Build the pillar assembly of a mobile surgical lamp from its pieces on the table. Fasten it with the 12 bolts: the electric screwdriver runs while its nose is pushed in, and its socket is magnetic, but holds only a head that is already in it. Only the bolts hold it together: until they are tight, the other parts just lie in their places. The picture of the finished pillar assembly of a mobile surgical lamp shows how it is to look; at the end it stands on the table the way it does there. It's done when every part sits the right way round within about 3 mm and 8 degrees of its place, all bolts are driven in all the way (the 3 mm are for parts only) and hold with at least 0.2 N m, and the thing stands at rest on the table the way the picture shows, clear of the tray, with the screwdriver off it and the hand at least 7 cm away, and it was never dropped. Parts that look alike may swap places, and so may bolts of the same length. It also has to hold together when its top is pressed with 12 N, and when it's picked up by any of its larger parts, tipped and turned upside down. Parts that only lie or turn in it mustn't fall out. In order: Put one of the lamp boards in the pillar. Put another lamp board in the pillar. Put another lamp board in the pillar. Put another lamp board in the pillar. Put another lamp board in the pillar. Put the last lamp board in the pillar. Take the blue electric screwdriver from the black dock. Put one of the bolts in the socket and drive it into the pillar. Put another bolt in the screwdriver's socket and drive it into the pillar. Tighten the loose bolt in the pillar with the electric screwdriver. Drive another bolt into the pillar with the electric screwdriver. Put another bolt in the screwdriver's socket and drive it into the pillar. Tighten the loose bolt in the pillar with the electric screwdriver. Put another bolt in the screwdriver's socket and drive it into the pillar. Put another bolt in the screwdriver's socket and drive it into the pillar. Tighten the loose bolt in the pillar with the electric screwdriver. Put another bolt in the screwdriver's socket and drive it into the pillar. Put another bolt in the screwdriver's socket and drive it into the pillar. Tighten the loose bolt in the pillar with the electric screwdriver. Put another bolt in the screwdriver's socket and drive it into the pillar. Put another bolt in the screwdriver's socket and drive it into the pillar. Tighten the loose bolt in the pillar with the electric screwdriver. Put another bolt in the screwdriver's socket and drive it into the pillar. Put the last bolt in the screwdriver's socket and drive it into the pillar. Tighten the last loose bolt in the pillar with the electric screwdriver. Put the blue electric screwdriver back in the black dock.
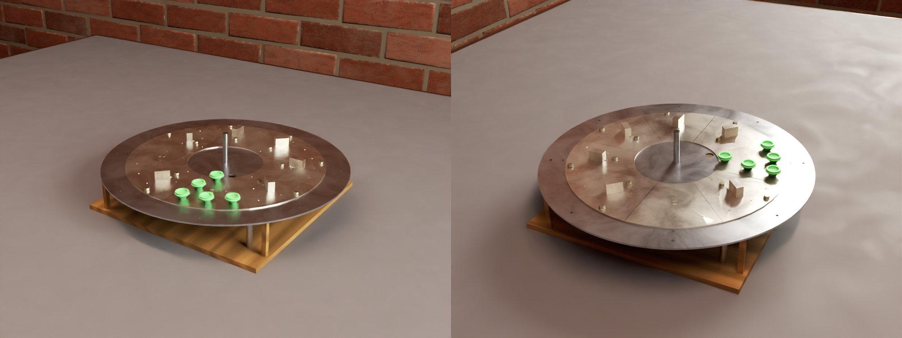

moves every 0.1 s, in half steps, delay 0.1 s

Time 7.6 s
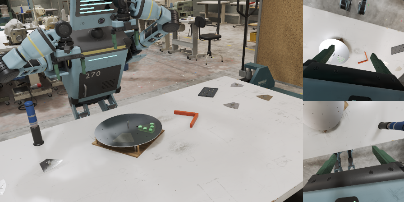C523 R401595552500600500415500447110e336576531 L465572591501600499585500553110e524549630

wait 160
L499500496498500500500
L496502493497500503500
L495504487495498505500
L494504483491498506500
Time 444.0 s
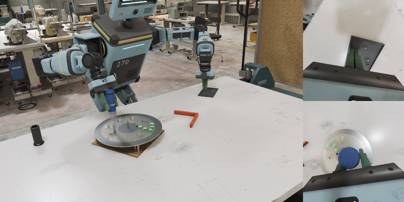C523 R452620509534586462425500433034e366583566 L578663657500600500592500460002e582583730

hold
hold
hold
hold
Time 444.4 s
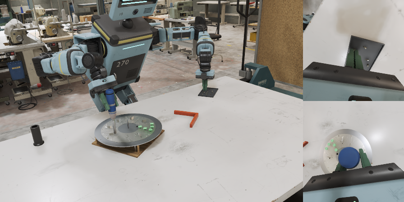C523 R452620509534586462425500433034e366583566 L578663657500600500592500460002e582583730

hold
hold
hold
hold
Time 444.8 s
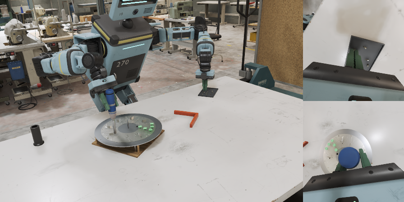C523 R452620509534586462425500433034e366583566 L578663657500600500592500460002e582583730

hold
hold
hold
hold
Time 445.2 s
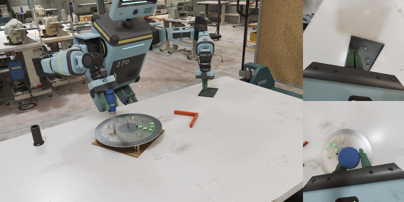C523 R452620509534586462425500433034e366583566 L578663657500600500592500460002e582583730

hold
hold
hold
hold
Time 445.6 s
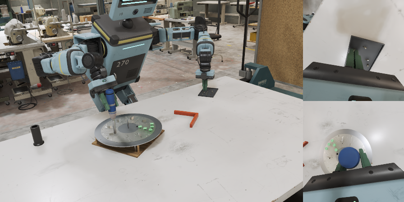C523 R452620509534586462425500433034e366583566 L578663657500600500592500460002e582583730

hold
hold
R500500500
R500498500
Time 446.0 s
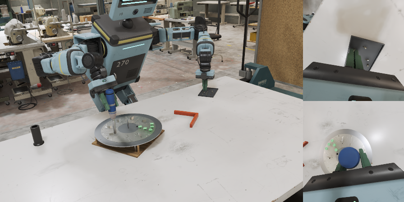C523 R452620509534586462425500433034e366583566 L578663657500600500592500460002e582583730

R500494500e502490500
R500492502
R500488502
R500486502
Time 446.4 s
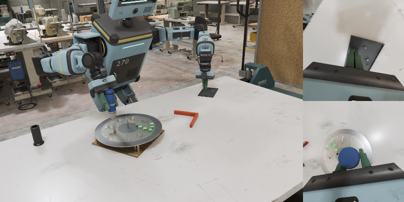C523 R452619509534586463425500433034e366582566 L579663657500600500592499460002e582582730

R500474500
R497466495
R487472476
R475484460
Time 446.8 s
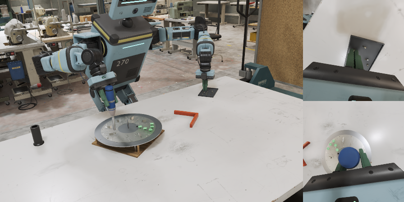C523 R452615509533587463425500433034e367581566 L579663657501600500592499460002e582582730

R470496455
R473502461
R484510475
R494518489
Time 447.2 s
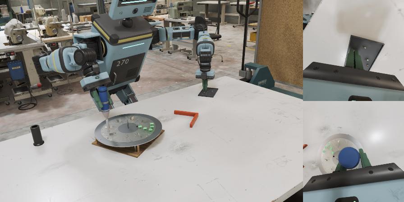C523 R446614500533587463426500433034e367581566 L579663657501600500592499460002e582582730

R498518498
R498514502
hold
hold
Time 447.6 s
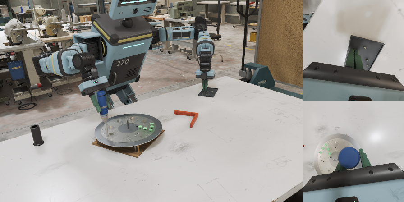C523 R445617499533587463425500433034e367582566 L579663657501600500592499460002e582582730

hold
R500498500
hold
hold
hold
R500498502
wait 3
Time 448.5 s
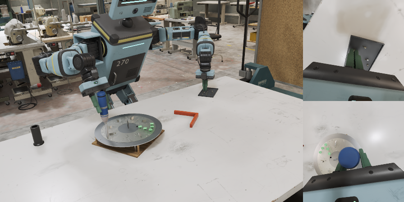C523 R445618499533587463425500433034e366582566 L579663657501600500592499460002e582582730

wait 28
R500500500
R500504500
R502504498
R502502498
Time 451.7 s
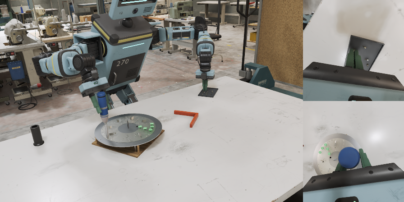C523 R445618499533587463425500433034e366582566 L579663657501600500592499460002e582582730

R502500502
R501500504
R501500504
R499498504
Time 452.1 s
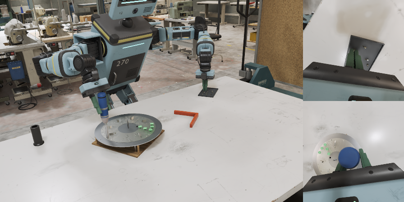C523 R445619499533587462425499433034e367583566 L579663657501600500592499460002e582582730

R497496503
hold
R498496500
R500496498
